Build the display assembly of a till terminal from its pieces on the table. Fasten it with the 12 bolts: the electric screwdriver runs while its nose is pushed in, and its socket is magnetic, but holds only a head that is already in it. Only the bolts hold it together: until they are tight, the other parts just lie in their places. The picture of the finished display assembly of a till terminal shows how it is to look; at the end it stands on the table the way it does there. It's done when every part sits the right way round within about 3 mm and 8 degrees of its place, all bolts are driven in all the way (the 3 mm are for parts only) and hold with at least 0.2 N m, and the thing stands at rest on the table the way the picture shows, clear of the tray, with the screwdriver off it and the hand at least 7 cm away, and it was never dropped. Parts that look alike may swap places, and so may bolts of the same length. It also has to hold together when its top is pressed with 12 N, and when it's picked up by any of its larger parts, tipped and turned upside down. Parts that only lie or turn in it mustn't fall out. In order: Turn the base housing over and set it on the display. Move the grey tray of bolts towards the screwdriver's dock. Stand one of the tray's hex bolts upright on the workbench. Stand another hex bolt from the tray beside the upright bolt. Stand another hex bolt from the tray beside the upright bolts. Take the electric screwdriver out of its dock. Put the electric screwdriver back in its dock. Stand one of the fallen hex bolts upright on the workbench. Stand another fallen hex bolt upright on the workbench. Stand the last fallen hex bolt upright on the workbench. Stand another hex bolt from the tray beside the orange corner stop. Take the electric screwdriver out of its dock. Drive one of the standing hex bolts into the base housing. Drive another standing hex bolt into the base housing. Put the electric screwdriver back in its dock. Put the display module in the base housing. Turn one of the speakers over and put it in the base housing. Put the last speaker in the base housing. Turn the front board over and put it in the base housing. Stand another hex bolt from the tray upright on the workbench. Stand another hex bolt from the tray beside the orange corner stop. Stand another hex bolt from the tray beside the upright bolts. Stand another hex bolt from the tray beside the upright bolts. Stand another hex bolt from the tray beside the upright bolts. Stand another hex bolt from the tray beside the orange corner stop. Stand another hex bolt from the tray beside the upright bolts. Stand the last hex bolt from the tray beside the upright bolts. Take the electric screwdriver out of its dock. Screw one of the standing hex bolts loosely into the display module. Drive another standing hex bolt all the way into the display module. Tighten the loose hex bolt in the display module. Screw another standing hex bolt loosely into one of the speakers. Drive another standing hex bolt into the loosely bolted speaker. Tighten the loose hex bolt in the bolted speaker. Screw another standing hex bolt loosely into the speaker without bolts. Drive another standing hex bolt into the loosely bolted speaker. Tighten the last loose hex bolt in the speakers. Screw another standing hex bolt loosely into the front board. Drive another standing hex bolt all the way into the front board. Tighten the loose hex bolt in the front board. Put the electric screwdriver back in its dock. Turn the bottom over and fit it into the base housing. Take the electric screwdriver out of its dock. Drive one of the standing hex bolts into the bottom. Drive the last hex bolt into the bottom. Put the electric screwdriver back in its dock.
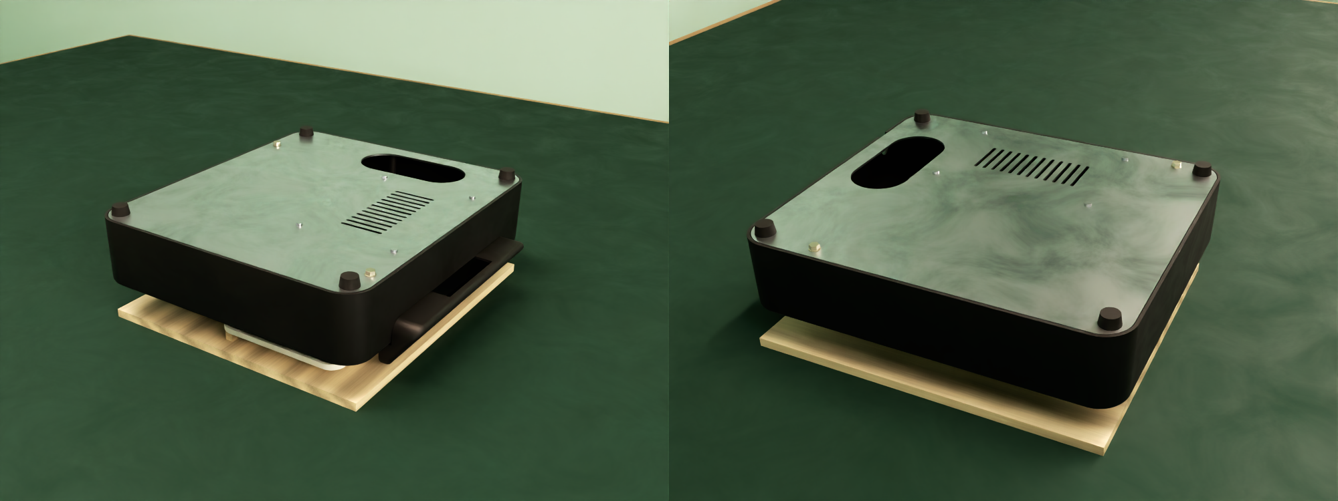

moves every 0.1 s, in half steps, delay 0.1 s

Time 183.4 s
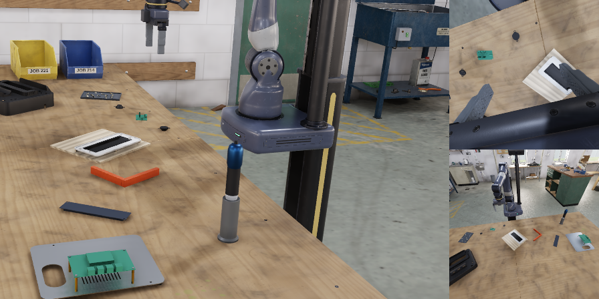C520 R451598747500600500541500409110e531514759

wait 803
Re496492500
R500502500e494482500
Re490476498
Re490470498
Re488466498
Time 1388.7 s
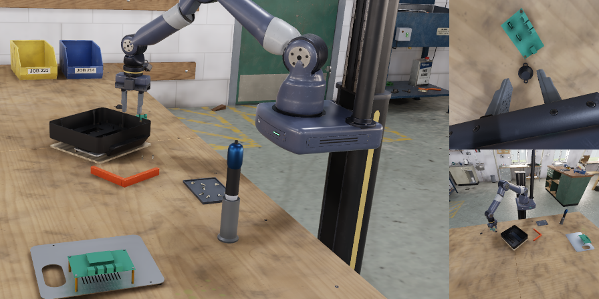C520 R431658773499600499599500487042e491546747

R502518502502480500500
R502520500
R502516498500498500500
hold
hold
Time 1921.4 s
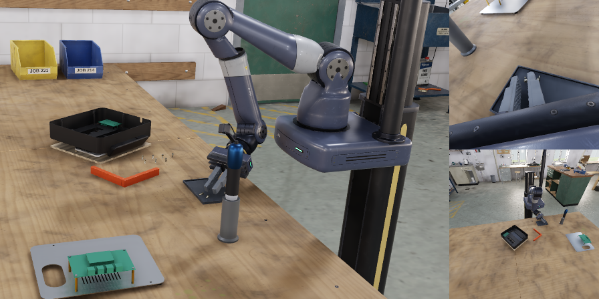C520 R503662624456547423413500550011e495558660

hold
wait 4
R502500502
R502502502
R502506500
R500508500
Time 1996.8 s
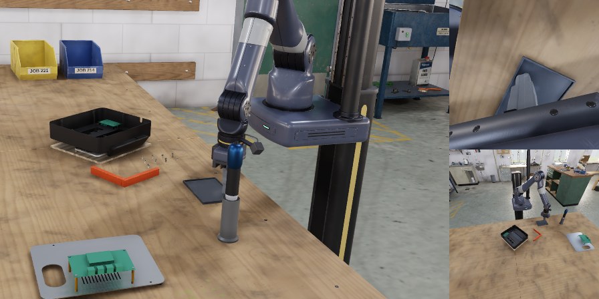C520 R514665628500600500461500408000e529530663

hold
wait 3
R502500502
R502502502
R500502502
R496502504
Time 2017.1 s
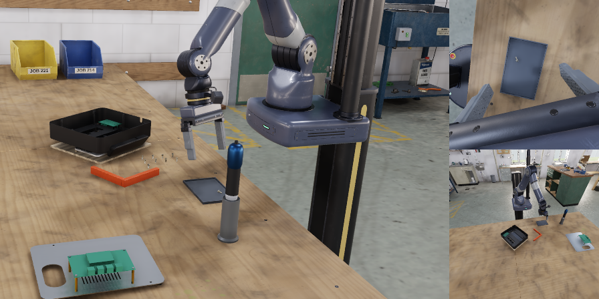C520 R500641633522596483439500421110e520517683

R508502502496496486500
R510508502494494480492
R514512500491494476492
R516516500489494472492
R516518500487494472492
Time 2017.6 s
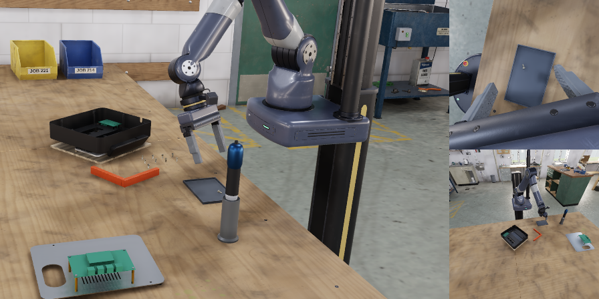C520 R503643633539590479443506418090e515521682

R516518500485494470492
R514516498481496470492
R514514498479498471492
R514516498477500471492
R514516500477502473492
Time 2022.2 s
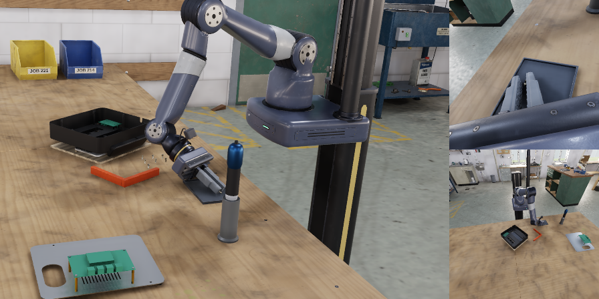C520 R510664631574547452446500416011e490557677

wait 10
R500498502
R498498504
R496498504
R498498502
hold
hold
hold
hold
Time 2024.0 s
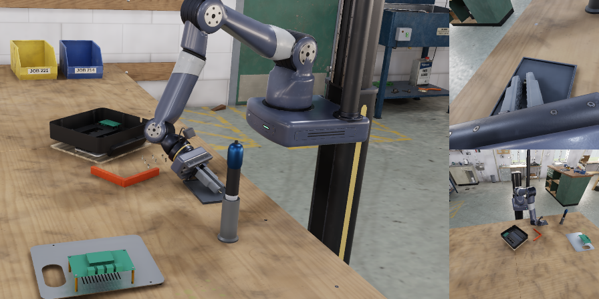C520 R509664631574547452446500416011e489557677

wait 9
R502496500
R502498500
R502500502
R500502502
hold
hold
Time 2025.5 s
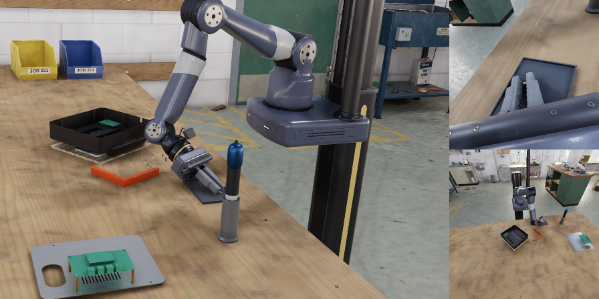C520 R509664631574547452446500416011e489557677

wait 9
R502500502500500500496
hold
R500500502500500502497
hold
R500500502500500500500
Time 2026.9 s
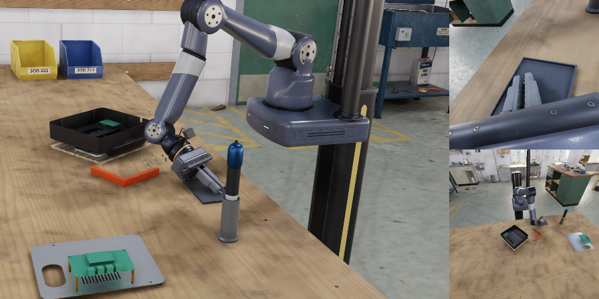C520 R509664631574547452446500416006e489557677

hold
hold
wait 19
R502494502
R502488502
R496482506506500504500
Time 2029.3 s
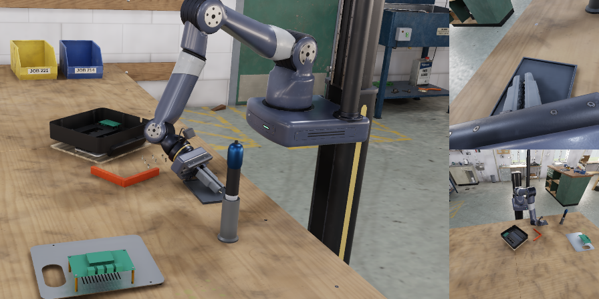C520 R510664631574547452446500416006e489557677

R490480512514498508500
R479482526524496515500
R465488539535496523500
R455494547543498531500
R453498551547500535500
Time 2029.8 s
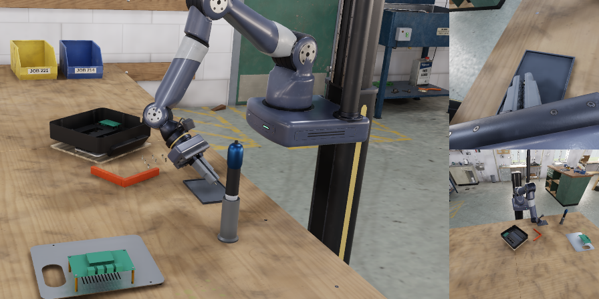C520 R505660636569563464447509416006e493547680

R449500555547502539500
R443502555545504543500
R439502555543506547500
R435500556539508549500
R431496560535510553500
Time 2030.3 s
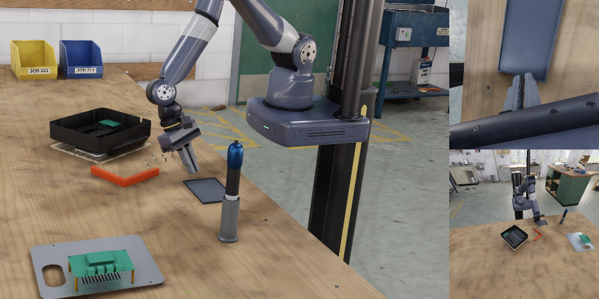C520 R491660649543590492440522424006e501534681

R428492564529512555500
R431492560521514553500
R439498553515512546500
R455510539509508534500
R471520527506506520500
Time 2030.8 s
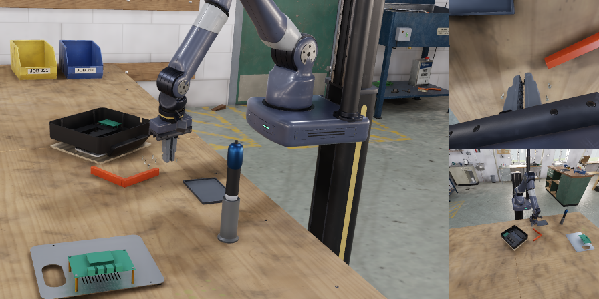C520 R471659666494598517422506437006e506528684

R486522518504502510500
R494518508502500506500
R500512502500500502500
hold
hold
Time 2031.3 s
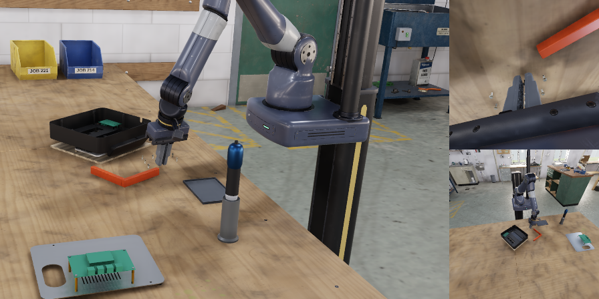C520 R467664670485597520420500440006e503531682

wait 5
R500502502
R498506502
R498506504
R500504504
R500504502
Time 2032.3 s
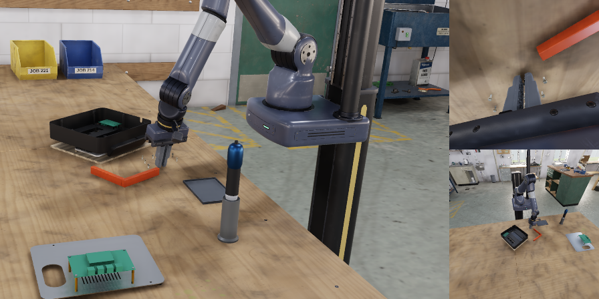C520 R466665670485597520420500439006e503532682

R500498502
hold
hold
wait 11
R502500500500500500505
hold
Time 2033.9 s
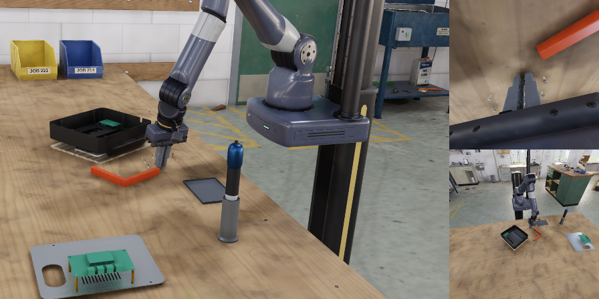C520 R466665670485597520420500439006e502532682

hold
R500498502
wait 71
R502496502
R502490502
R504480498500500500504
R508468488
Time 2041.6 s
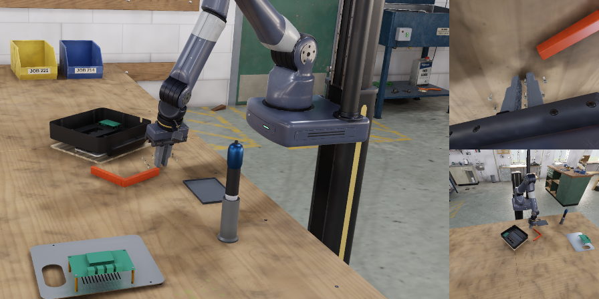C520 R466665670485597520420500439011e503531682

R517460470500500502504
R525456453502502502500
R532454437502504500505
R536452429
R538448423500504500506
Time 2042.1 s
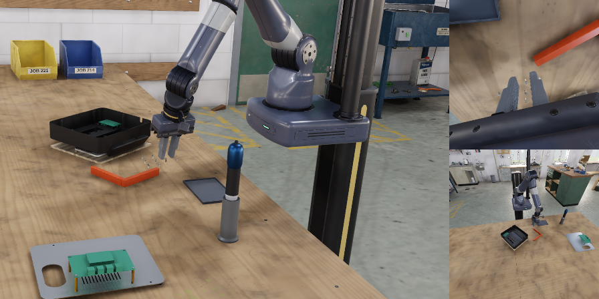C520 R471654660484597521420500441022e511526680

R538448419
R538450417498506500505
R536452419498508500500
R536454419496506498505
R538456417496506498500
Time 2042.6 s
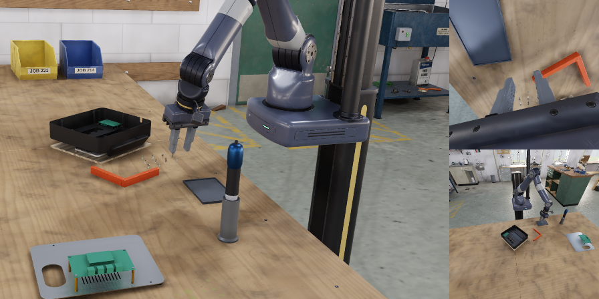C520 R482640637485597521417499445033e523523674

R540454417496508498506
R542452421494508498500
R542452423494508498505
R542456425494508496500
R542456421492508496505
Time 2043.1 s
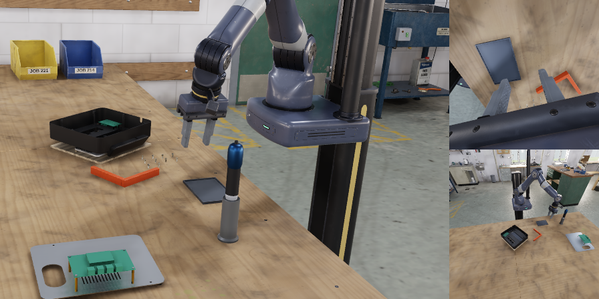C520 R493628614488598518413499451049e530525668

R540454423492508496500
R540450423492508494506
R540448421492508494500
R540448417490506494505
R540450415488506494500
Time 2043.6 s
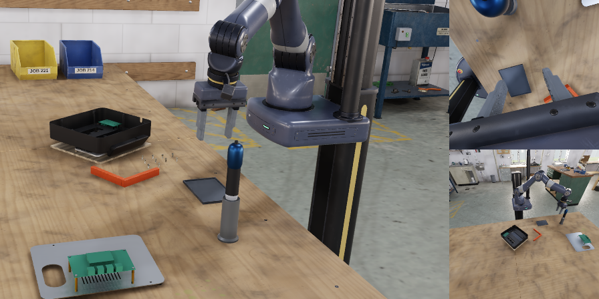C520 R503616594494599513410500457060e534531661

R536456419486506494504
R536466431486504496500
R527478451490504498500
R519488468492502498500
R508494484
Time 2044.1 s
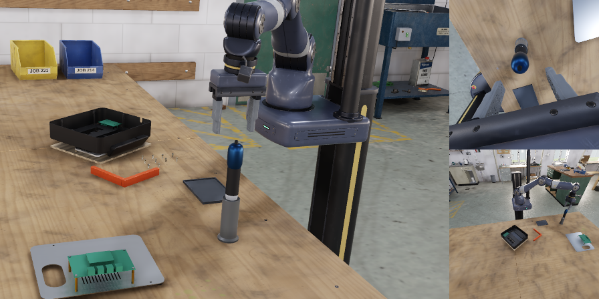C520 R513604571499600502408500462069e537543652

hold
R500498502500500500504
hold
hold
R500500504500500500497
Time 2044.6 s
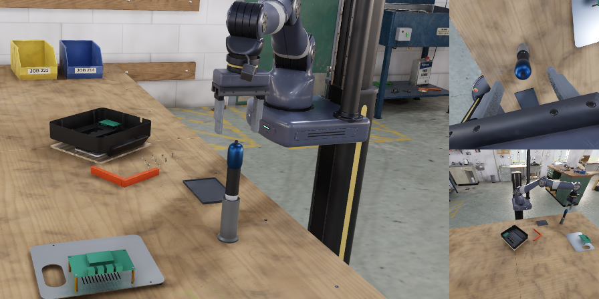C520 R514604569499600500407499462073e537545651

hold
hold
hold
hold
R502498502
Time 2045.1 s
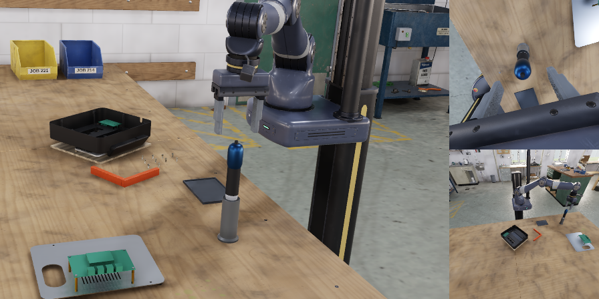C520 R514604569499600500407500462071e537545651

hold
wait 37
R500498502498500500497
R500502504498500500507
R502510506500500500490
R502522506
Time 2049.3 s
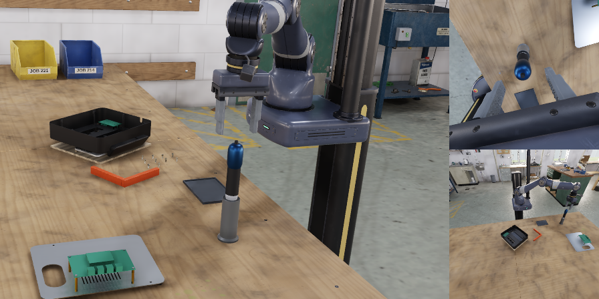C520 R514604569499600500407499462067e537544651

R502534508500500500491
R502544508
R504550506
R502554504
R500554504
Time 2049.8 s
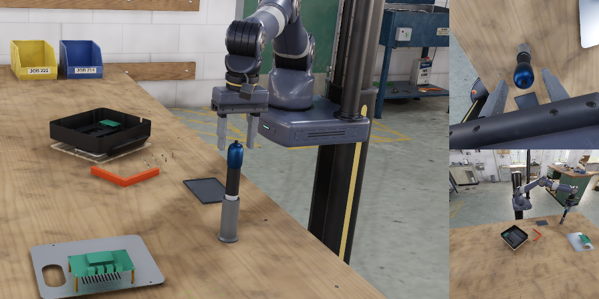C520 R515615570500600500407500462056e537544651

R498550504
R498542502
R500530502
R500520502
R500510502
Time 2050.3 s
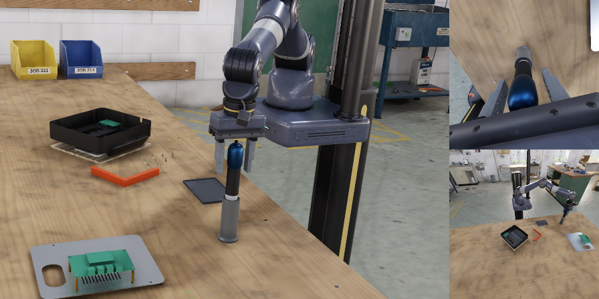C520 R514627570500600500407500462056e536547649

R500502502
hold
hold
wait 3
R500498502500500500460
R500498502500500500460
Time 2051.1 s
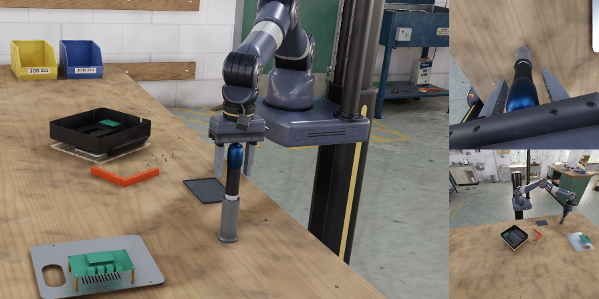C520 R514629570500600500407500462056e536548649

R502498502500500500460
R502498502500500500460
R500498502500500500463
hold
hold
hold
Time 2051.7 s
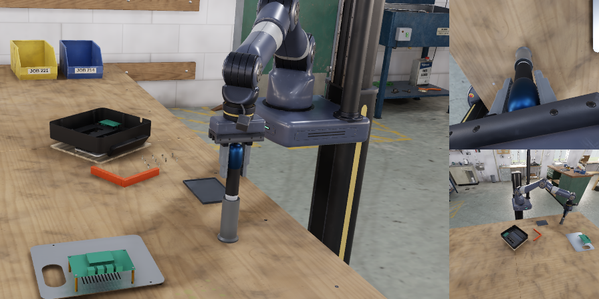C520 R514629570500600500407500462035e536548649

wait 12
R500494504
R500488504
R500474504
R502460502
R502446504
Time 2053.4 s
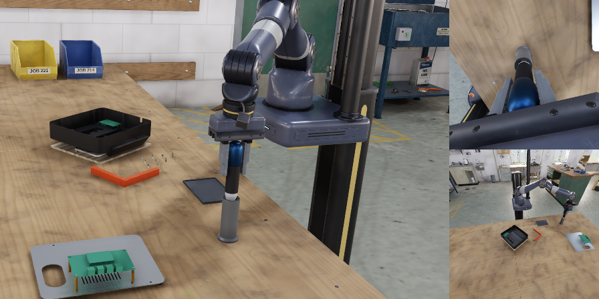C520 R514627570500600500407500462035e536547649

R502436504
R502432504
R502430502
R502432500
R502440500
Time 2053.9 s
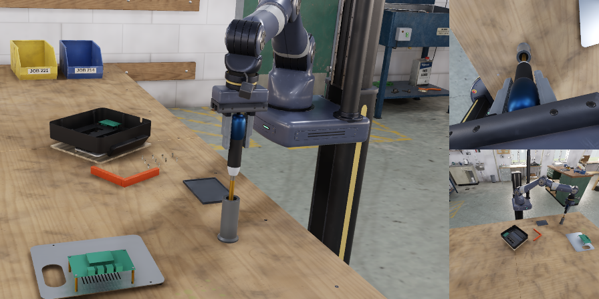C520 R515611570500600500407500462035e537543652

R502450500
R500464502
R500480504
R500490504
hold
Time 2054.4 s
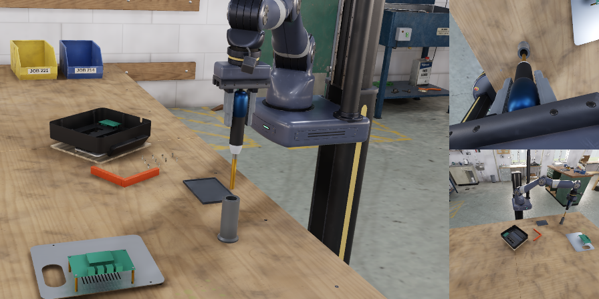C520 R515600570500600500407500462035e537542652

R502496502
hold
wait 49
R498496506
R494496516498496500500
R485498528498488500500
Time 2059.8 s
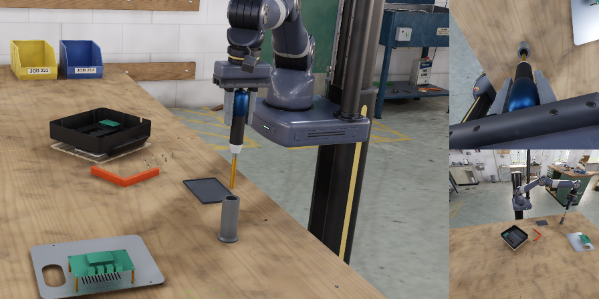C520 R515600570500600500407500462035e537542652

R473504545500480500500
R464512563500472500500
R460514577500466500500
R458514585500462500500
R456514589500462500500
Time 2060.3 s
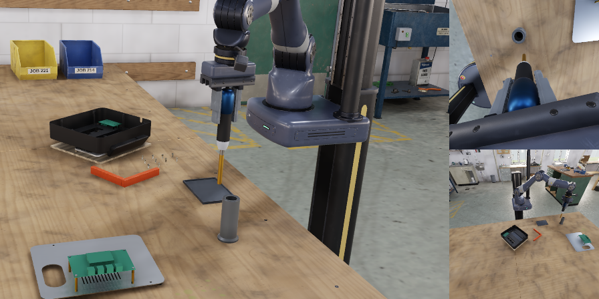C520 R507603584500600499418499443035e535528663

R456512589500462500500
R456514591502462500500
R458516587502462500500
R454516585500462500500
R450514587500462500500
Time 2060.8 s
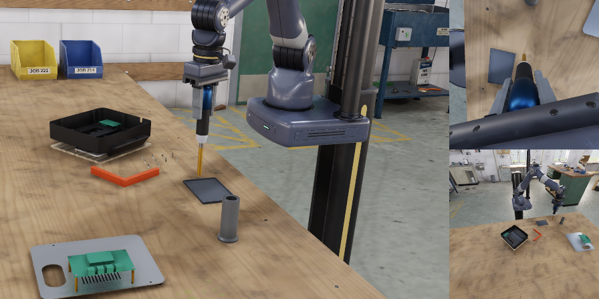C520 R496607605500600499441500419035e531517677

R452516591500462500500
R454516593500460500500
R458516591500460500500
R458516591502462500500
R458518589502462500500
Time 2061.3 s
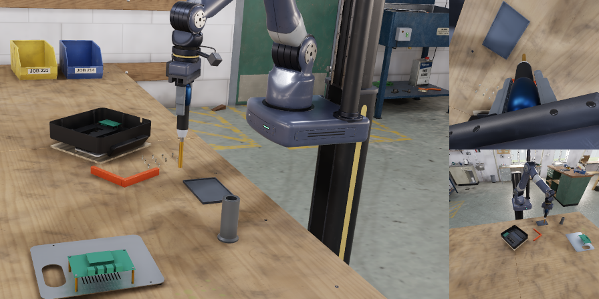C520 R482613629500600499474499403035e526511689

R458518587500462500500
R456516585500462500500
R456514585500460502500
R456516583500462502500
R458516577502466500500
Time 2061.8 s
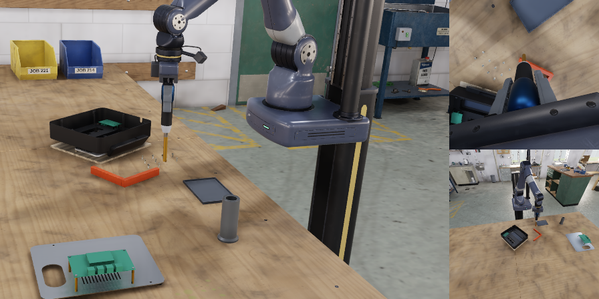C520 R469619655500600499515499401035e521509698

R464520563502472500500
R475520547500480500500
R487516528500488500500
R496508512
hold
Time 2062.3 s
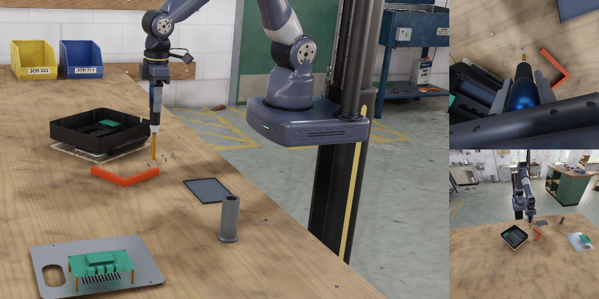C520 R461625670501600500537499407035e515510703

R502498502
hold
hold
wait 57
R502496504500506500500
R504496504500514500500
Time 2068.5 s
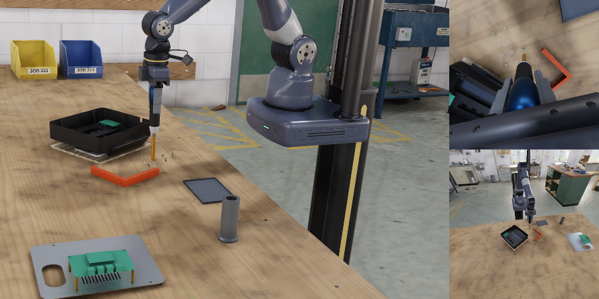C520 R461626671500600500537500407035e515511703

R506496506500524500500
R510496506500534500500
R510496508500540500500
R510496506500538500500
R508498506500530502500
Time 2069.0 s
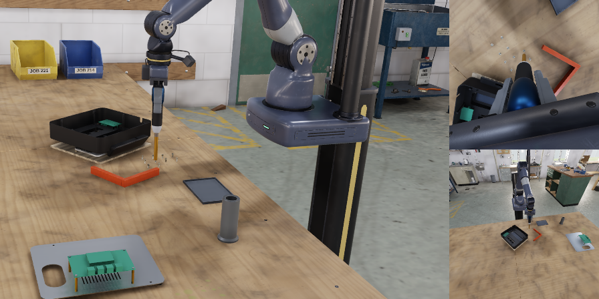C520 R462625672501600500512500401035e516510704

R506498504500520502500
R504498502500510500500
hold
R500498502
hold
hold
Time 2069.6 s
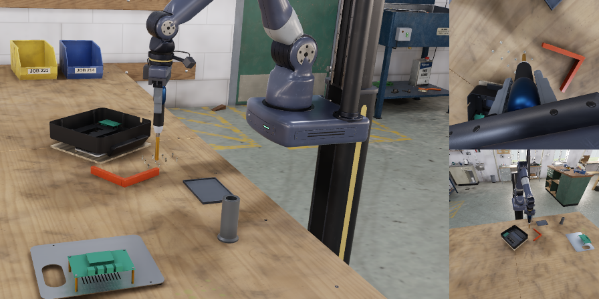C520 R463626672500600500496500400035e517509704

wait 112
R502496502
R506498500
R510500498
R512500496
R508500496
R504500498
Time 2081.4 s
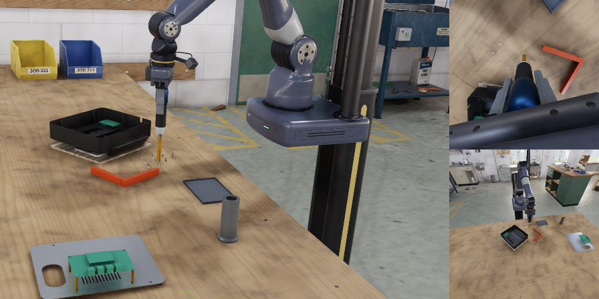C520 R465626672500600500496500400035e517509704

hold
R502500502
hold
R500500502
R502500502
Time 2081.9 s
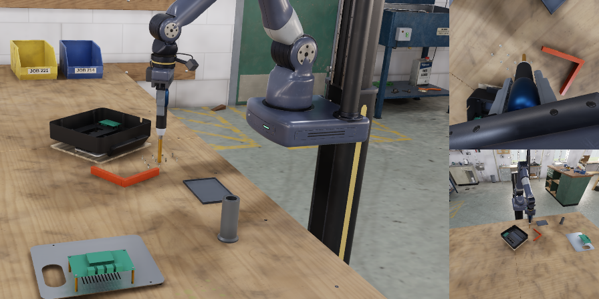C520 R465627671500600500496500400035e517509703

R502498502
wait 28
R500496502
R498496502
hold
hold
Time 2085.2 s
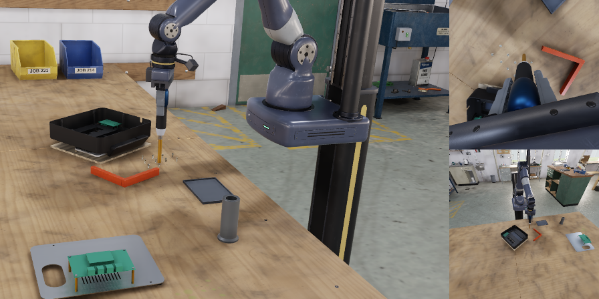C520 R465627671500600500496500400035e517509703

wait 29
R502498502
hold
hold
hold
hold
hold
hold
hold
hold
hold
hold
hold
hold
hold
hold
hold
hold
hold
hold
hold
hold
hold
hold
hold
hold
R500498502
R500502502
hold
hold
